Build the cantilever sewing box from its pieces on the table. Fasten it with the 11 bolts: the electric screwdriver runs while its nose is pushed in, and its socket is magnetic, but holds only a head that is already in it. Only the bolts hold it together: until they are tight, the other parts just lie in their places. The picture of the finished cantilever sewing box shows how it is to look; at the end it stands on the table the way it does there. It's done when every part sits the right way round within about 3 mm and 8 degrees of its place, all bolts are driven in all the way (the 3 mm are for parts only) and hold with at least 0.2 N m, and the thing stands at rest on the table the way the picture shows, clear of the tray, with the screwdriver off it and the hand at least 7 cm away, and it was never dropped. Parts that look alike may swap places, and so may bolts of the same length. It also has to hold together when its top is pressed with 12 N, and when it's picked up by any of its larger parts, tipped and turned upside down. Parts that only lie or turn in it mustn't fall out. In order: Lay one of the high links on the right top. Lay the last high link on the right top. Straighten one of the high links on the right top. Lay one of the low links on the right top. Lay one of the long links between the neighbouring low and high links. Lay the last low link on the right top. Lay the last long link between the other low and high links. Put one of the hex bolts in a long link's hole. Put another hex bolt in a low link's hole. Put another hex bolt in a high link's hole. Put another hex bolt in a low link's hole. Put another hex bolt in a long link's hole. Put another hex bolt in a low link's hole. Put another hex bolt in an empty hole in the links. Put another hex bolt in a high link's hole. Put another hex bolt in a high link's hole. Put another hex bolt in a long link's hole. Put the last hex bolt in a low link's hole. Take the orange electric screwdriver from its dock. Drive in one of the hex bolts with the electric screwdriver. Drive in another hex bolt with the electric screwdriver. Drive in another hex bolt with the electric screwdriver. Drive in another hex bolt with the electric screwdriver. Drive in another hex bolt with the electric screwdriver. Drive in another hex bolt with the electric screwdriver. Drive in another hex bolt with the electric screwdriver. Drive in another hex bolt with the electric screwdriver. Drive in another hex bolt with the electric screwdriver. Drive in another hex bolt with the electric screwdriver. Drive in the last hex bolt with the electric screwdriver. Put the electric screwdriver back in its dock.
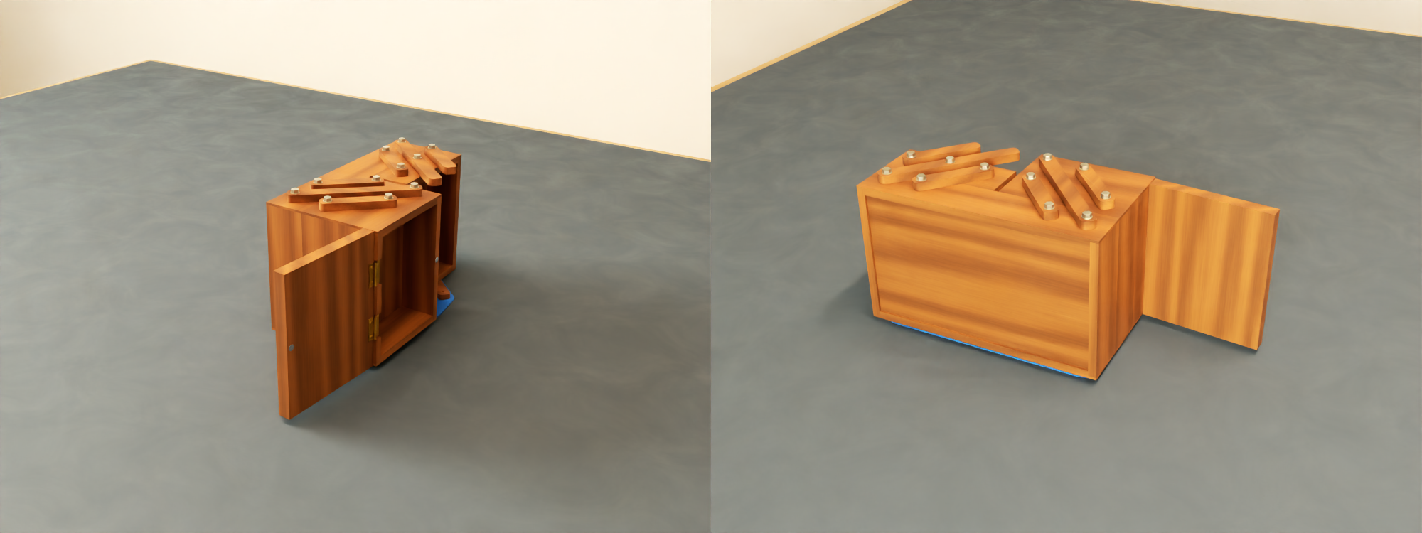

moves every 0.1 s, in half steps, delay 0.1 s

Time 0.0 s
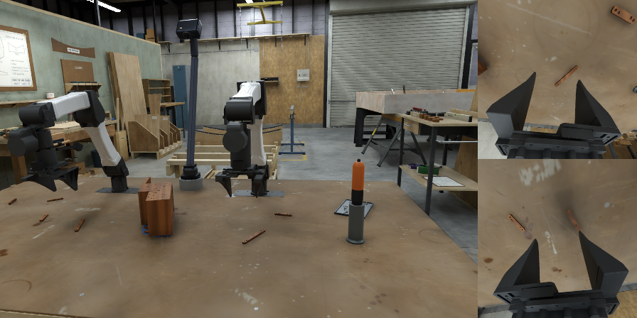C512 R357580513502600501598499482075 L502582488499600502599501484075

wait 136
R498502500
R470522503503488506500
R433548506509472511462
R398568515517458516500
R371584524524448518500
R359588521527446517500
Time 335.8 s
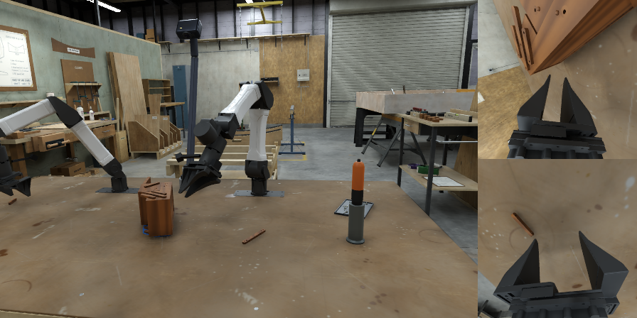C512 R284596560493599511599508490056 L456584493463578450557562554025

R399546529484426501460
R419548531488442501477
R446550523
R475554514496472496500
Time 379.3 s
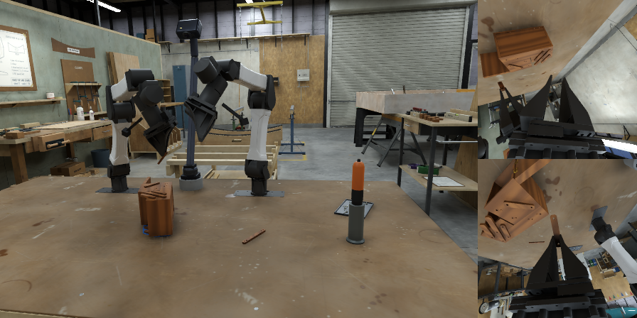C512 R438553524541591493511503599010 L471540491449574455517458411020

R481522426431424568500 L440456414503488557500
R491546429440412583500 L433466417505492555500
R496566439453404596500 L431476421507496553500
R508574440460406601500 L428502433513502549500
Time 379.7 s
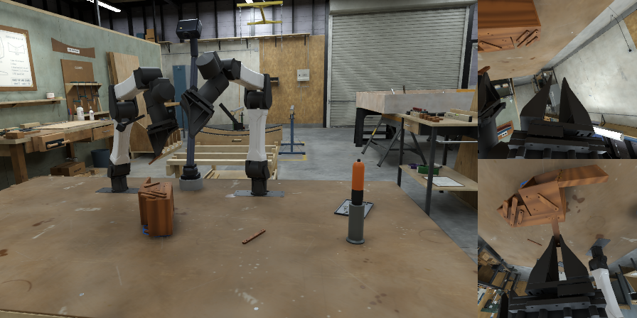C512 R437555518521596480477525594010 L465538482439565454529464411020

R518564441465410597500 L426532449522508544500
R519554448472420588500 L418554470527514539500
R520550456479430576500 L410572494531522533500
R517554463486446563500 L408588514536526527500
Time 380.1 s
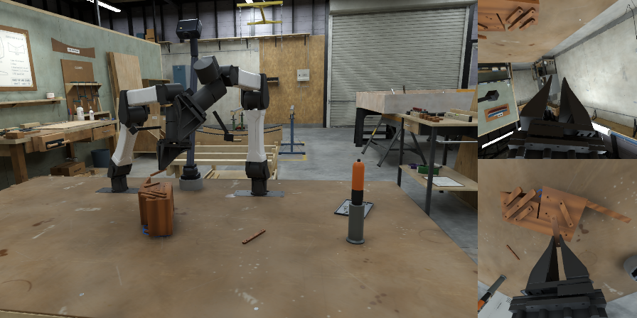C512 R441566512491595469433518572010 L455544476427557464529479407020

R517560469491460549500 L413594526536526521500
R512560479495472536500 L421592533535526517500
R509552487 L430586538531524513500
R505526492495488514500 L447574533527518511500
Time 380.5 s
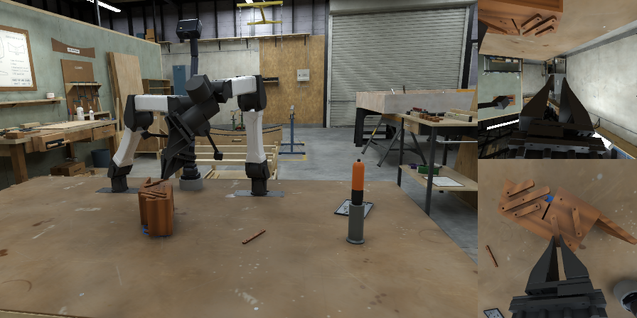C512 R442572510480592466423507564010 L446556480420557481520495402020

R503494494492492503500 L459564526522512506500
R502480496 L472546519518508504500
hold
R502476498
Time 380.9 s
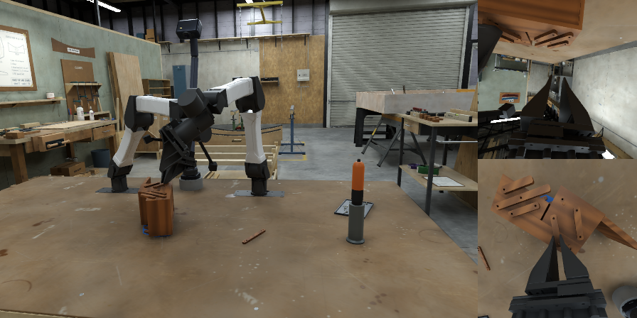C512 R442573510480592465422507563010 L443561482419558487517500401020

hold
hold
hold
L489516505506502503500
hold
hold
L489516505
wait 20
R500484498
R499500494496498504500
R497512492497500508500
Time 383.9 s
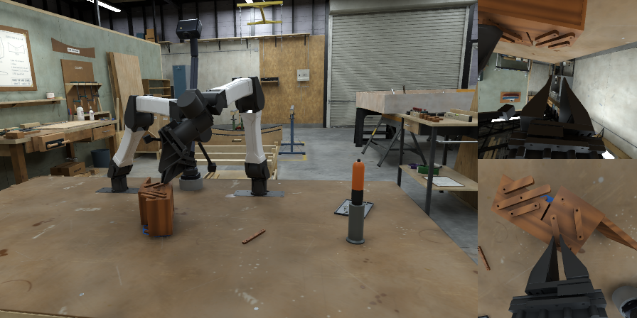C512 R442573510480591465422507563010 L443561482419557487516501401020

R497512492
R497512492
R499514492
R501518494499500506500
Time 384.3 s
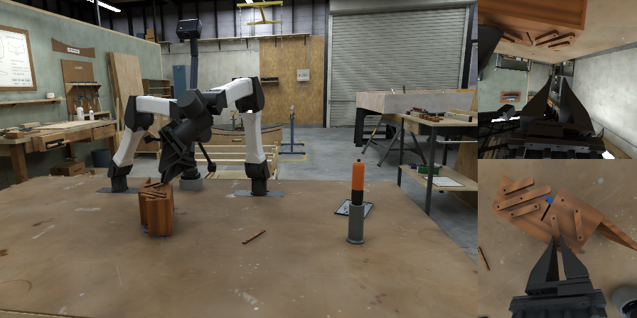C512 R442573509479591465422507563010 L443561482419557487516501401020

R502522496501500506500
R502526502505500507500
R499532510510502505500
R497532514512504505500
R491526511509504507500
R487522509507502511500
